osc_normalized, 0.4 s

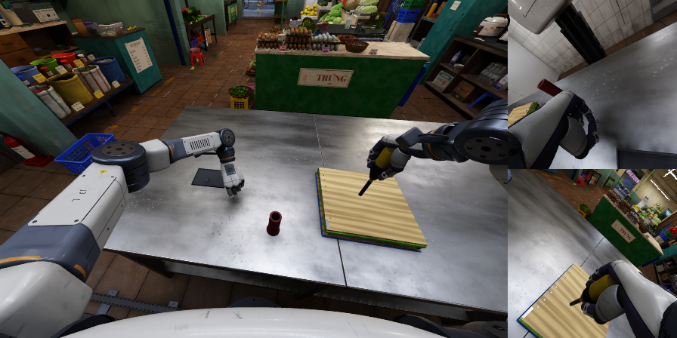R 430 -330 267, 0 1 -100, 100 0 0, 27, tips 16 24 124, 24 65 125, 6 67 125, -10 43 56, -22 42 51. L 518 93 21, -6 -2 -100, 94 32 -7, 0, tips 18 -41 106, 19 -54 108, 7 -45 65, -10 -42 57, -22 -41 52. Base. Head 0 48. Camera 129 0 601, 67 0 -74, 0 -100 0

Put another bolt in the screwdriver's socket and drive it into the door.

[0.001, 0.003, 0.000, 0.000, 0.000, 0.000, 0.76, 0.000, 0.000, 0.000, 0.000, 0.000, 0.000, 0.000, 0.009, 0.011, 0.000, 0.000, 0.000, 0.000, 0.000, 0.000, 0.001, 0.000, 0.021, 0.000, 0.000, 0.000, 1.00, 0.000, 0.000, 0.000, 0.000, 0.000, 0.000, 0.000, 0.000, 0.000, 0.000, 0.000, 0.000, 0.000, 0.000, 0.000, 0.000, 0.000, 0.000, 0.000, 0.000]
